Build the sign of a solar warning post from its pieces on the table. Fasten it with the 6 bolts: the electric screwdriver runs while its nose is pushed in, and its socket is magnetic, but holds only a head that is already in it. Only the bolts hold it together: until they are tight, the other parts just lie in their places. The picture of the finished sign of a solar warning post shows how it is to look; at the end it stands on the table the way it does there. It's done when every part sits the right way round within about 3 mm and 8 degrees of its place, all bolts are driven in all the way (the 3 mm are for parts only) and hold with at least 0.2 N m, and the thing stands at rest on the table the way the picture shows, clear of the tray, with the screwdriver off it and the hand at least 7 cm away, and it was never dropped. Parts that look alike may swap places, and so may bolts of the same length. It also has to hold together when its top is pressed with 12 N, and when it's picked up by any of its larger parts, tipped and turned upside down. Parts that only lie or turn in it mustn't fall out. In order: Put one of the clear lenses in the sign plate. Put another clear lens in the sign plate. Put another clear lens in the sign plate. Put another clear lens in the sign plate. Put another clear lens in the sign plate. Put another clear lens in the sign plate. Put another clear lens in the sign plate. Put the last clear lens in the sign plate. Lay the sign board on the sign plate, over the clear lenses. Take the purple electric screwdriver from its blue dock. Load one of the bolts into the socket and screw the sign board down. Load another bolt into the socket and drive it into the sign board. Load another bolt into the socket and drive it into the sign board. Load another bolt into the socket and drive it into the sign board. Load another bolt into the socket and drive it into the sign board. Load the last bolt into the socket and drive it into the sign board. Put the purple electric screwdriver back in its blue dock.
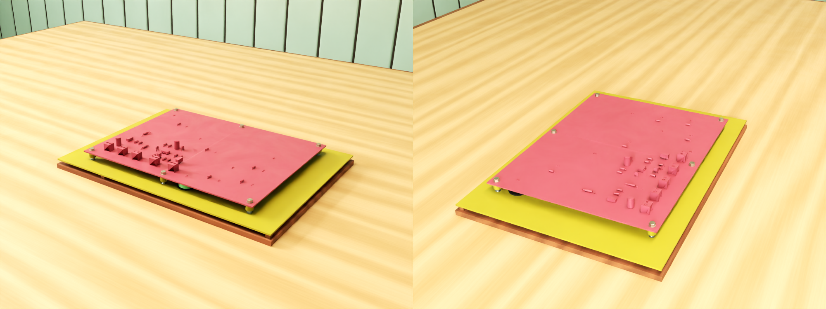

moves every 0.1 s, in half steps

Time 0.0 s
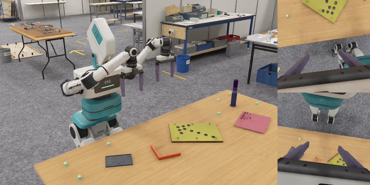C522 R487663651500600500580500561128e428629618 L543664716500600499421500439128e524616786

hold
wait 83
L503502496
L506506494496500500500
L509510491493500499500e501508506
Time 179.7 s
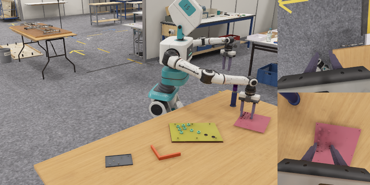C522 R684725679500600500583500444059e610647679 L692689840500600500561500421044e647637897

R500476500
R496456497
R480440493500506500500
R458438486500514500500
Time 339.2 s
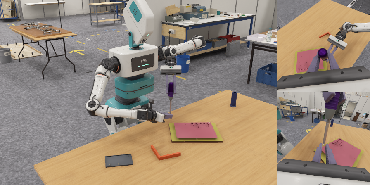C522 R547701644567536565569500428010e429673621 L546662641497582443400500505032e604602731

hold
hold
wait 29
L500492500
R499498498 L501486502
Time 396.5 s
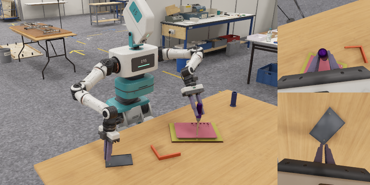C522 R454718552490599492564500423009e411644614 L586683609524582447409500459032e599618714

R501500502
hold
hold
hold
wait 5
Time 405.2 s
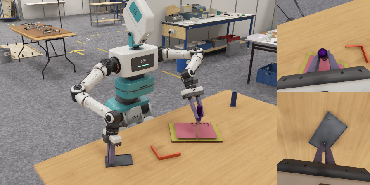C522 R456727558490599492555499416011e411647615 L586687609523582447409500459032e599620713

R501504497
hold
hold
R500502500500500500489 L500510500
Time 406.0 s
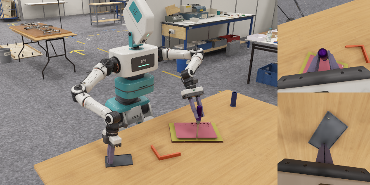C522 R456727558490599493555500416002e411648615 L586687609524582447409500459032e599620713

hold
hold
hold
L500510500
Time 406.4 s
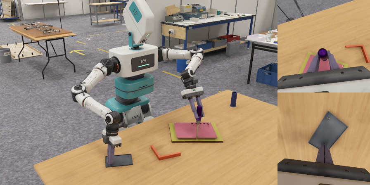C522 R456727558490599493555500417002e411648615 L586687609523582447409500459032e599620713

hold
hold
L502510499
hold
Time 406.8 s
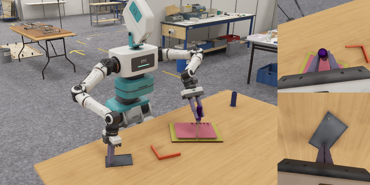C522 R456727558490599493555500416002e411648615 L586687609524582447409500459032e599620713

hold
L502510499
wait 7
R500492500 L502506499
R500474500502500499500 L500500500
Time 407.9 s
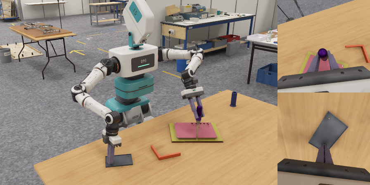C522 R456727558490599493555500417002e411647615 L586687609523582447409500459032e599620713

R515458510506500494500 L500494500
R539452534511498487500 L500490500
R556458554517496482500 L500482500
R565472565522496477500 L501476502
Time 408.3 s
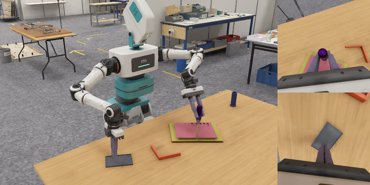C522 R464717565498600501556502417002e410645615 L586685609523582447409500459032e599619714

R572482570525496475500 L499484503
R573484572525496475500 L498494501
R573482572524496473500e500500500
R575478571523496472500
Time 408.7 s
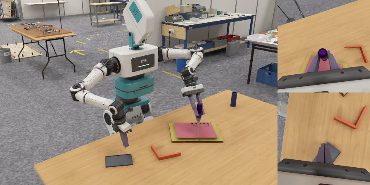C522 R480713581517597519560505420002e410646615 L586683609524582447409500459032e599618714

R575476571522496473500
R575478571523496474500
R573476572524496473500
R573478572523496472500
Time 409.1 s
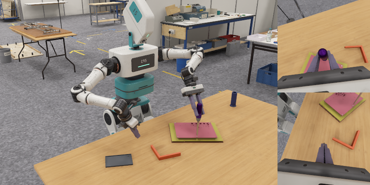C522 R497708597535587536563506423002e411648615 L586683609524582447409500459032e599618714

R572478570521496471500
R572478570522496473500 L500498500
R572478570522496473500
R572478570522498473500
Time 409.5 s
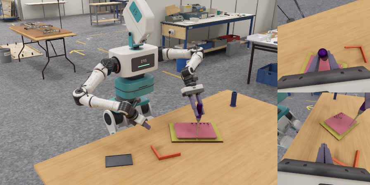C522 R513703613550570550567505426002e413654616 L586683609524582447409500459032e599618714

R571476569521498471500
R569476565521498471500
R567476562522498473500
R565478563520498473500
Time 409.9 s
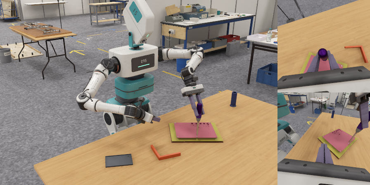C522 R529698628562549561569502428002e418662618 L586683609524582447409500459032e599618714

R556486554514500479500
R540498540508500489500
R522504524
R510504510
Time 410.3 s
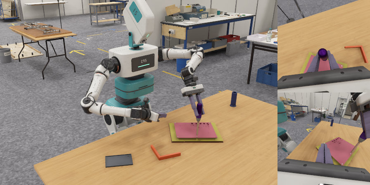C522 R538696637566538565570501428002e423668619 L586683609524582447409500459032e599618714

hold
hold
hold
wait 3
R501502502 L500492500
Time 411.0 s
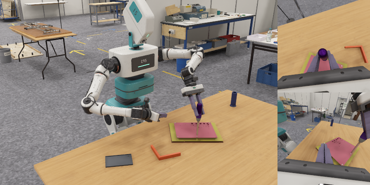C522 R538697637566538565570501428002e423668619 L586683609524582447409500459032e599618714

R509506509e504498498 L500474500
R519512519 L498450501
R529514528 L495424503
R531516529 L483414511500502500500
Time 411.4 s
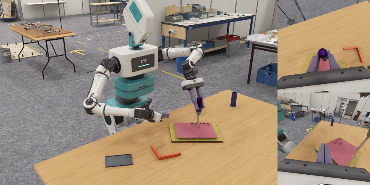C522 R543699642566538565570501428002e426669619 L585670610523581447409500460032e598613715

R527514524 L459428533500506500500
R518510517499502498500 L438452554500508500500
R509504509 L427470562500508500500
R502502504500500500500 L421480565500510500500
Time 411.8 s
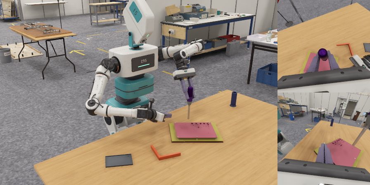C522 R547701645567538564569500428002e429671620 L571660622520581445406500465032e600606720

L421482568500510500500
L421480569500510500500
L424480566500510500500e496470514
L429484558503510501500
